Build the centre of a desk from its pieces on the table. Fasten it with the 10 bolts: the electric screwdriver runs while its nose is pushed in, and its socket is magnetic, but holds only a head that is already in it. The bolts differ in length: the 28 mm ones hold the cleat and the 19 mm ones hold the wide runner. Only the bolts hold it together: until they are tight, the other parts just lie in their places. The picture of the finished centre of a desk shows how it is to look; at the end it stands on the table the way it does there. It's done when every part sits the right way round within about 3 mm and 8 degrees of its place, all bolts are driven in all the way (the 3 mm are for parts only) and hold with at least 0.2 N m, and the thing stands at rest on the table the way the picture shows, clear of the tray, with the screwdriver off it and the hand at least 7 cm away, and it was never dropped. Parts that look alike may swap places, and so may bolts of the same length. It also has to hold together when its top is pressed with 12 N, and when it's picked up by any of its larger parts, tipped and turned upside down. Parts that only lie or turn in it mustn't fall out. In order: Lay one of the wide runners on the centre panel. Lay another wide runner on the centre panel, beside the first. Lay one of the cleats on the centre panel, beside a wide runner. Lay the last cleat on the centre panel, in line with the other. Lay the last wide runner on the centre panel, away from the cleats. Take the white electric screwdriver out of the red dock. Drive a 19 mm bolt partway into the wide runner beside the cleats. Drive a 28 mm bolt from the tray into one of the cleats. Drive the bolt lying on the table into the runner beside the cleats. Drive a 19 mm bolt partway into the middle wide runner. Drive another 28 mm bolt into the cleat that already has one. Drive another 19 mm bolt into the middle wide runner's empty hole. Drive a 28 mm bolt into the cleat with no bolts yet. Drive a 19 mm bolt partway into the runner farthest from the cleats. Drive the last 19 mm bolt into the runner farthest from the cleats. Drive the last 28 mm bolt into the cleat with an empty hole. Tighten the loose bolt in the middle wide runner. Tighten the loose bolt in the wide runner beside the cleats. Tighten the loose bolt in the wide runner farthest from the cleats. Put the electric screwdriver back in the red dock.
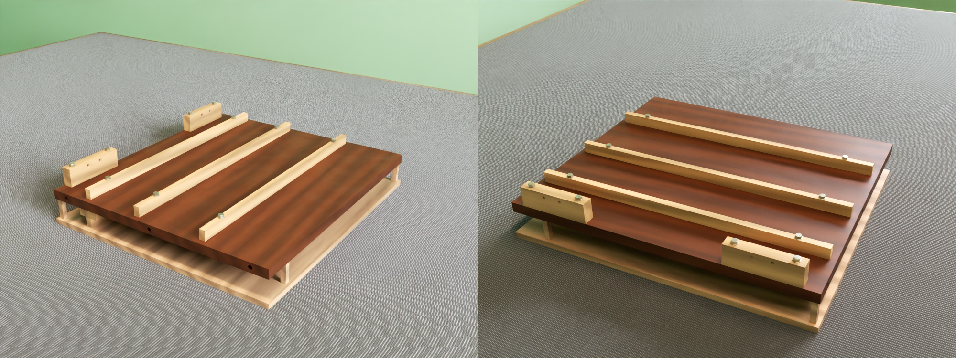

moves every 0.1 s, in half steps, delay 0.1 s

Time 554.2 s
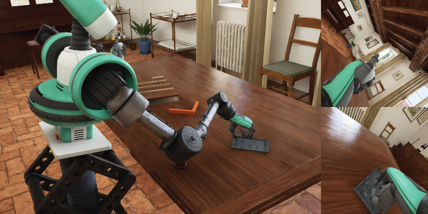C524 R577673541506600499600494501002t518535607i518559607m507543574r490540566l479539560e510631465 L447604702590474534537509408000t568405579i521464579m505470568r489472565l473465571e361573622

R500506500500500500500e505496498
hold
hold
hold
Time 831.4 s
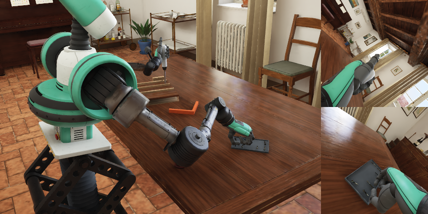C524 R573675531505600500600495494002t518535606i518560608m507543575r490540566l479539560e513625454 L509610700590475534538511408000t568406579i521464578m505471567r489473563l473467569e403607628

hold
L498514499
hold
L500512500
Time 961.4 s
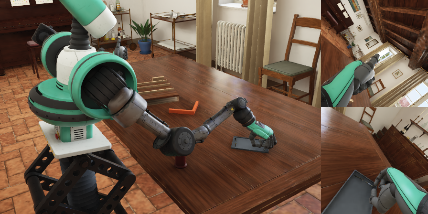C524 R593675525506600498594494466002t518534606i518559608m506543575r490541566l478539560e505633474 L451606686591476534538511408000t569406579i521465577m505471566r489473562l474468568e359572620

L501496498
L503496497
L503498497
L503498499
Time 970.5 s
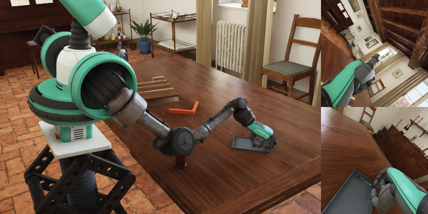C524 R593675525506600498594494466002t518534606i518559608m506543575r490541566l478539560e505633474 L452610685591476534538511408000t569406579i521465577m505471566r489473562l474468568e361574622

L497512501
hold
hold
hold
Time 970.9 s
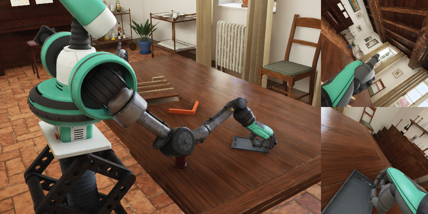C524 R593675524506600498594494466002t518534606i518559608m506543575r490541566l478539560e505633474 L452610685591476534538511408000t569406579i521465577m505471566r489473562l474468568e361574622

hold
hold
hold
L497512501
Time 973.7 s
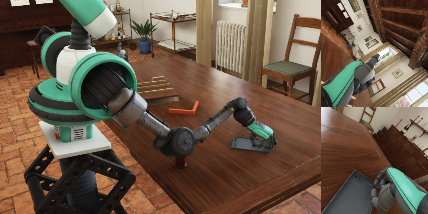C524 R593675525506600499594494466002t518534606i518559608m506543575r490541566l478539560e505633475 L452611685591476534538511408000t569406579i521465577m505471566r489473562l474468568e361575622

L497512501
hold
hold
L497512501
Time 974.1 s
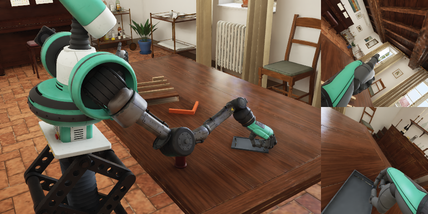C524 R593675524506600499594494466002t518534606i518559608m506543575r490541566l478539560e505633474 L452611685591476534538511408000t569406579i521465577m505471566r489473562l474468568e361575622

hold
hold
hold
L497512501
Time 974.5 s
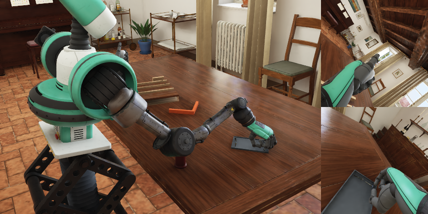C524 R593675524506600499594494466002t518534606i518559608m506543575r490541566l478539560e505633474 L452611685591476534538511408000t569406579i521465577m505471566r489473562l474468568e361575622

hold
hold
hold
L498512499
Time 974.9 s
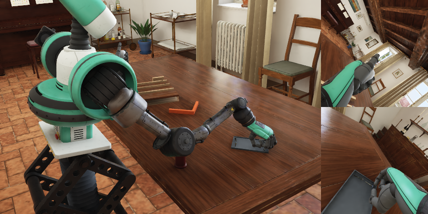C524 R593675524506600499594494466002t518534606i518559608m506543575r490541566l478539560e505633474 L452611685591476534538511408000t569406579i521465577m505471566r489473562l474468568e361575622

hold
hold
L497512501
hold
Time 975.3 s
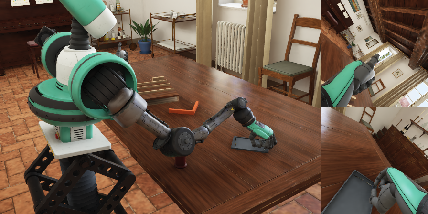C524 R593675525506600499594494466002t518534606i518559608m506543575r490541566l478539560e505633475 L452612685591476534538511408000t569406579i521465577m505471566r489473562l474468568e361575622

hold
hold
L497512501
hold
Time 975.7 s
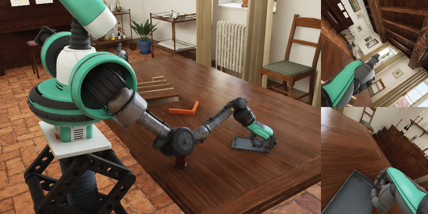C524 R593675525506600499594494466002t518534606i518559608m506543575r490541566l478539560e505633474 L452612685591476534538511408000t569406579i521465577m505471566r489473562l474468568e361575622

hold
L500512500
hold
hold
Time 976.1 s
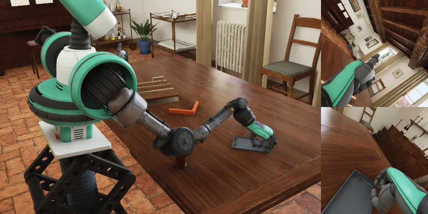C524 R593675525506600499594494466002t518534606i518559608m506543575r490541566l478539560e505633474 L452612685591476534538511408000t569406579i521465577m505471566r489473562l474468568e361575622

R499500502 Lm500498493
L497512501
hold
hold
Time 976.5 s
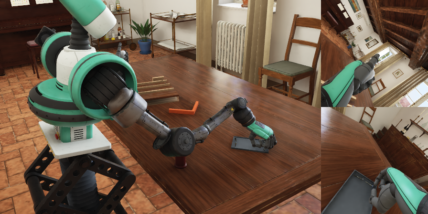C524 R593675525506600499594494466002t518534606i518559608m506543575r490541566l478539560e505633475 L452612685591476535538511408000t569406579i521465577m505471566r489473562l474468568e361575622

hold
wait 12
R502500505
R506502508
R507504509
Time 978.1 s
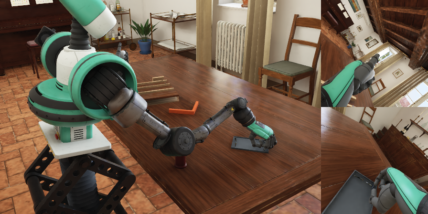C524 R594675525506600499594494466002t518534606i518559608m506543575r490541566l478539560e505633475 L452612685591476534538511408000t569406579i521465577m505471566r489473562l474468568e361575622

R506506506
R504508506
R503510503
R501510503
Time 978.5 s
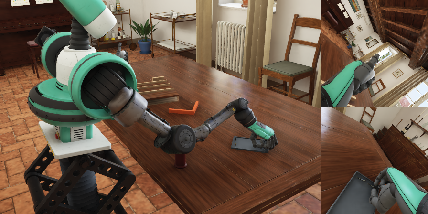C524 R595677526505600499594494466002t518534606i518559608m506543575r490541566l478539560e506632477 L452612685591476534538511408000t569406579i521465577m505471566r489473562l474468568e361575622

R499508502
R499500502i500501501
hold
hold
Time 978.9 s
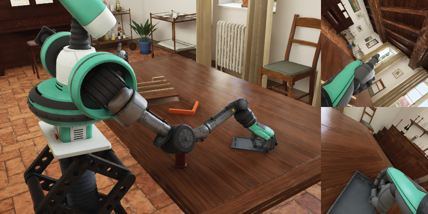C524 R595677526506600499594494466002t518534606i518559608m506543575r490541566l478539560e506632477 L452612685591476534538511408000t569406579i521465577m505471566r489473562l474468568e361575622

hold
hold
hold
hold
Ri499501501
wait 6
R497502501500506500500
R494502504500514500500
R492502506499518502500
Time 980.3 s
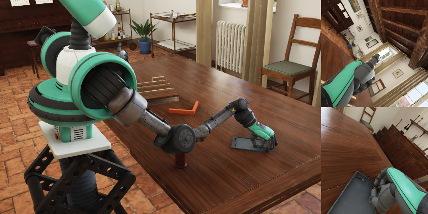C524 R595677526506600499593494465003t518534606i518560608m506543575r490541566l478539560e506632477 L452612685591476534538511408000t569406579i521465577m505471566r489473562l474468568e361575622

R492502506499518502500
R492500506500518500500i500499500
R492500506500518500500
R494500506498518499500i500499499
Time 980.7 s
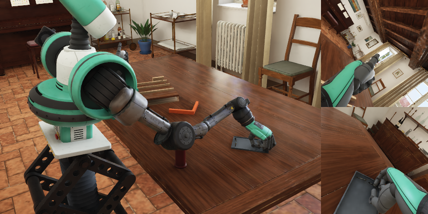C524 R593677527505600498588495453003t518534606i518560609m506543575r490541566l478539560e506631481 L452612685591476534538511408000t569406579i521465577m505471566r489473562l474468568e361575622

R493502508498518499500
R493504508500518500500
R493502508500518500500
R494502506500518500500t500500501
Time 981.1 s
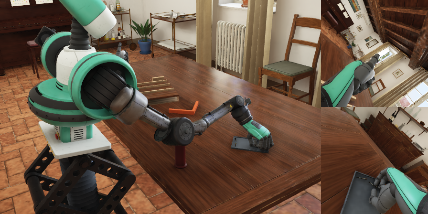C524 R592678528505600497581495442002t518534606i518559608m506543575r490541566l478539560e506629486 L452612685591476534538511408000t569406579i521465577m505471566r489473562l474468568e361575622

R494504506500518500500
R496504505500512500500
hold
hold
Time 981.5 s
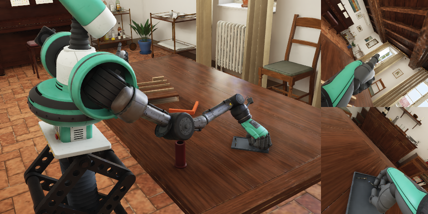C524 R590678529505600497574495433001t518536606i518559608m506543575r490541566l478539560e506627490 L452612685591476534538511408000t569406579i521465577m505471566r489473562l474468568e361575622

Rt500498502
Re488504515
Ri500500501
hold
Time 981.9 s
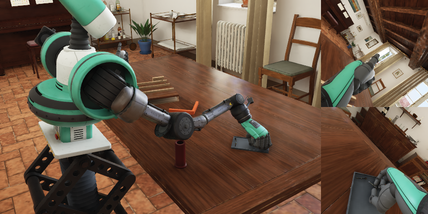C524 R591678529505600497574495432001t517535606i518559608m506543575r490541566l478539560e505627491 L452612685591476534538511408000t569406579i521465577m505471566r489473562l474468568e361575622

Rt500497502
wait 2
Rt500497502
Ri500501500
R497502501t500496502
R496498499
R496492499497500501500
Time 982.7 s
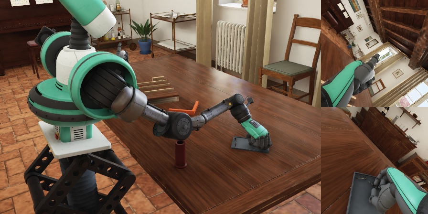C524 R590678529505600497574495432002t518535607i518560608m506543575r490541566l478539560e505627492 L452612685591476534538511408000t569406579i521465577m505471566r489473562l474468568e361575622

R494490498i500499500
R494488500499500502500t500500499
R494494498t500502499
Rt500502499
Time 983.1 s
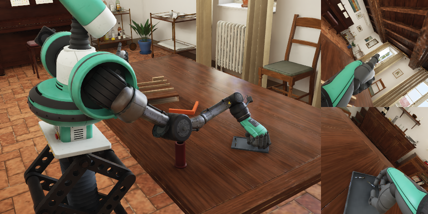C524 R589676528504600496573495432005t518532608i518560608m506543575r490541566l478539560e504628491 L452612685591476534538511408000t569406579i521465577m505471566r489473562l474468568e361575622

Rt500502499
hold
hold
hold
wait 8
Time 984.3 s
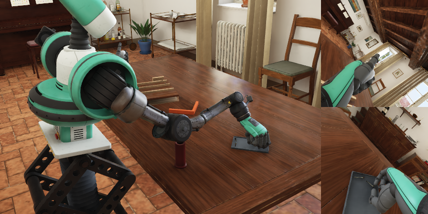C524 R589676528503600496574495432002t518534606i518559608m506543575r490541566l478539560e504628491 L452612685591476534538511408000t569406579i521465577m505471566r489473562l474468568e361575622

hold
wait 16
R502500501
R506500502500506500500
R509502503500514500500
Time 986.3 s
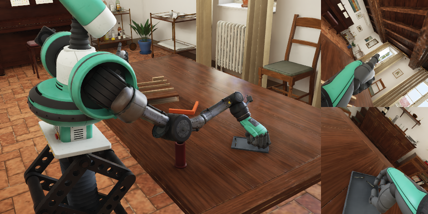C524 R589676528503600496574495432002t518534606i518559608m506543575r490541566l478539560e504628491 L452612685591476534538511408000t569406579i521465577m505471566r489473562l474468568e361575622

R509502505500516500500
R509504503498516499500
R506506502499512497500
R502508501
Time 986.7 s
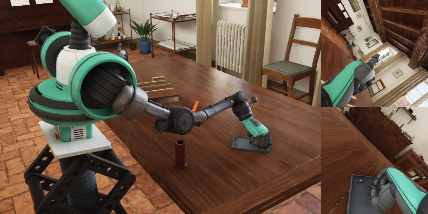C524 R591677529503600496566495425002t518534606i518559608m506543575r490541566l478539560e507623495 L452612685591476534538511408000t569406579i521465577m505471566r489473562l474468568e361575622

R500512500
R499510502
R499508504
R500500500
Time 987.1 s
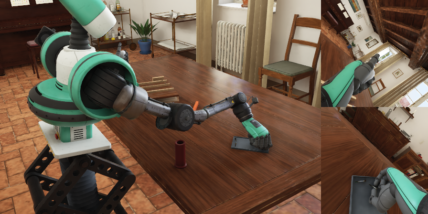C524 R591678529504600496564494423002t517535606i518559608m506543575r490541566l478539560e507621497 L452612685591476534538511408000t569406579i521465577m505471566r489473562l474468568e361575622

hold
Rt500499501
R499500502
hold
hold
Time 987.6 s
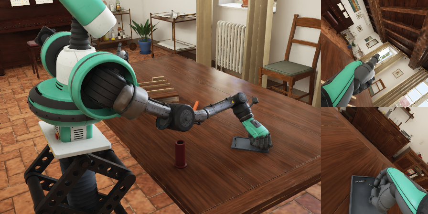C524 R591678529504600496564494424002t517535606i518559608m506543575r490541566l478539560e507621496 L452612685591476534538511408000t569406579i521465577m505471566r489473562l474468568e361575622

hold
hold
hold
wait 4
R499502502
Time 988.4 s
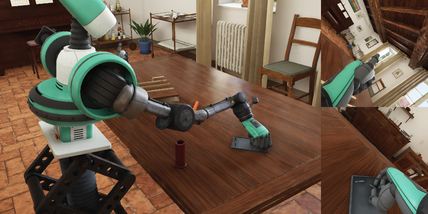C524 R591678529504600496564494424001t517535606i518559608m506543575r490541566l478539560e507621496 L452612685591476534538511408000t569406579i521465577m505471566r489473562l474468568e361575622

R499504502
Rt500498501
R499506502t500499501i500499500
Rt500502499i500497498m500500499l501500499
Rt501507497i501492496m500500497r500500497l501500497
R500506500t501512494i502489494
Rm500500497r500500497l501500497
R500504500t501505498i501495498m500500497r500500497l500500498
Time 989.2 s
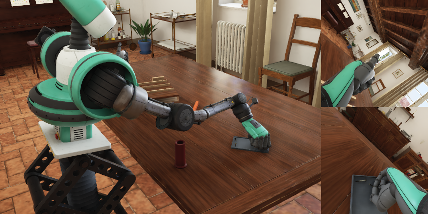C524 R591679529504600496564494424000t518540603i519554605m506543572r490541564l479539558e507621497 L452612685591476534538511408000t569406579i521465577m505471566r489473562l474468568e361575622

Rm500500497r500500497l500500498
R500506500m500500497r500500497l500500498
Rt500501500i500498500m500500497l500501498
Rt500499501i500500501m500501498r500501499
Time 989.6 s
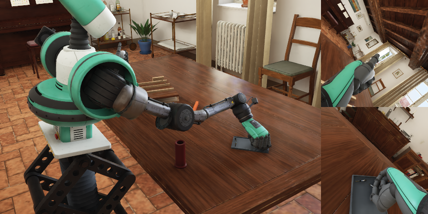C524 R591678529504600496564494424000t518540604i519554605m506543568r490540561l479539555e507621497 L452612685591476534538511408000t569406579i521465577m505471566r489473562l474468568e361575622

Rm500501500l500501500
R500508500m500500502r500501501l500500501
Rt500501501i500499501r500500502l500500502
Rm500500502
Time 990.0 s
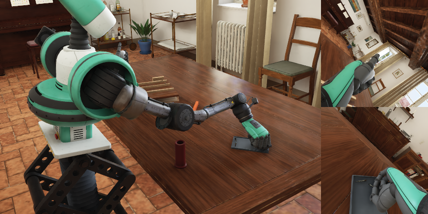C524 R591678529504600496564494424000t518539604i520553605m507544567r490541560l479540554e507621497 L452612685591476534538511408000t569406579i521465577m505471566r489473562l474468568e361575622

R499506502
Ri500499500m500500501r500500501 L500514500
Rt500502500m500500501l501499501
hold
Ri500498500
Re493502508
hold
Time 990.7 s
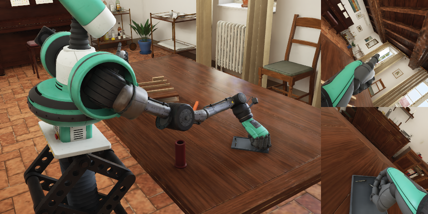C524 R591678529504600496564494424000t518540604i519553606m507544570r490541562l479539556e507621497 L452612685591476534538511408000t569406579i521465577m505471566r489473562l474468568e361575622

hold
R500508500499500502500
hold
hold
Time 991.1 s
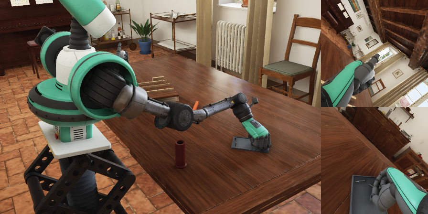C524 R591678529504600496564495424000t518540605i519553606m507544570r490541562l479539556e506621498 L452612685591476534538511408000t569406579i521465577m505471566r489473562l474468568e361575622

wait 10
L500512500
R500500500 L500506500
R500492500 L500498500
R500484500 L500486500
R500478500t501503499i501497498 L498474499
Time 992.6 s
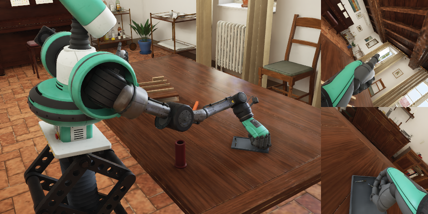C524 R591677529503600496564495424000t518540605i519553607m507544570r490541562l479539556e506622498 L452611685591476534538511408000t569406579i521465577m505471566r489473562l474468568e361575622

Ri501496498 L498468499i500500494
R499494497t501504498i501495497m500500499r500500499l500501499 L499470497
Rt500505498 L499486497
Ri501494497
